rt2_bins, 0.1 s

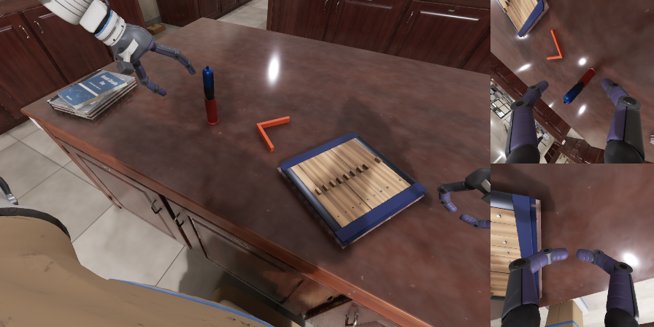R 533 -286 74, 0 0 -100, -45 -89 0, 11, tips 0 -14 130, 0 14 130. L 469 438 256, 49 -34 -80, -42 72 -56, 88, tips 0 56 149, 0 -48 151. Base. Head 28 50. Camera 95 38 545, 56 30 -77, 47 -88 0

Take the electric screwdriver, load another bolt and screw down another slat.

0 128 128 128 128 128 128 232 128 128 128 128 128 128 135 133 125 107 117 148 12 128 128 128 128 128 128 128 128 128 128 128
